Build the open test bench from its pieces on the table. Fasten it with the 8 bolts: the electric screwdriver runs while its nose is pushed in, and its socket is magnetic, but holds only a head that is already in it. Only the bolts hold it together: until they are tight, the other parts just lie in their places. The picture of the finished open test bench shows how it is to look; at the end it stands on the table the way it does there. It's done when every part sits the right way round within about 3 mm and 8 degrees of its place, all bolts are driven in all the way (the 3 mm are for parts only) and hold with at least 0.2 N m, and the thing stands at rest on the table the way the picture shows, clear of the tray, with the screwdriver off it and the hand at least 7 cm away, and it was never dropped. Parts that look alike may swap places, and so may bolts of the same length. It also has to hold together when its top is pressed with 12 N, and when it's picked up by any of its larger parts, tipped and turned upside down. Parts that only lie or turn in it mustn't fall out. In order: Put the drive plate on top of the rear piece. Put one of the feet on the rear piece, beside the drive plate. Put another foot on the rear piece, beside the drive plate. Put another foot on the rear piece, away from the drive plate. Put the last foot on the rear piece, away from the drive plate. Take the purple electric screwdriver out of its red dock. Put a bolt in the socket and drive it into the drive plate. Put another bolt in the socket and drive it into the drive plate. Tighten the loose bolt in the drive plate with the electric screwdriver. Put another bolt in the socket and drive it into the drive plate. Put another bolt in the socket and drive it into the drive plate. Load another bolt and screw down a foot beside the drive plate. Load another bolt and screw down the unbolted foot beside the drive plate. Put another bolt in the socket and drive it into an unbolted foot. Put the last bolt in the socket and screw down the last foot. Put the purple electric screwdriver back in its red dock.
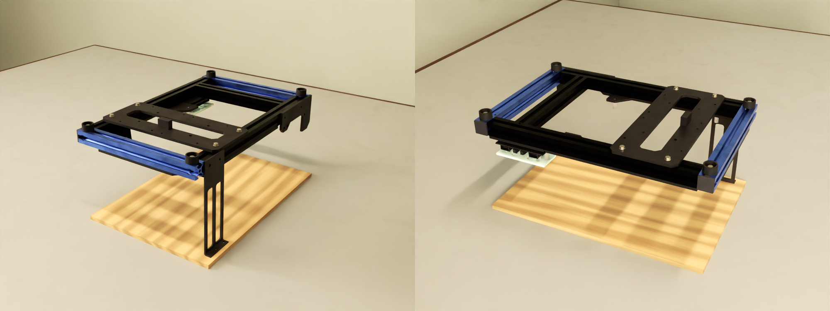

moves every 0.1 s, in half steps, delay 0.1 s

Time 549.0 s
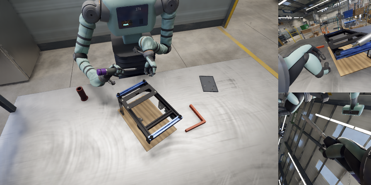C551 R474622378570482431529419551000t531555585i516528561m504527561e394647454 L512651404473584453430517569005t515473591i515448592m505463559e547658488

R531466499482492520500 L586524520509468496500m500500502
R541464501481490523500m500512485 L586524520509468496500
R546464502479488525500 L587524522512468497500e500500527
R548466502476488528500 L587522522512468497500m500500501
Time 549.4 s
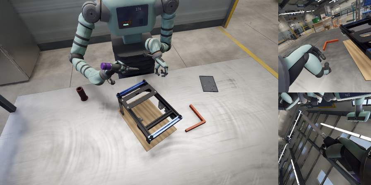C551 R481615377577484438537432564000t531555585i516528561m504527561e391642444 L531657408486588455416514552005t515473591i515448592m505463561e548658497

R548470502476488528500 L586522520510468498500e507500513
R546476502476488528500 L588524519510468500500e522500505
R548480502476488528500 L588522519510468500500e533498499
R548482502477488528500 L586520520510468500500e532496497
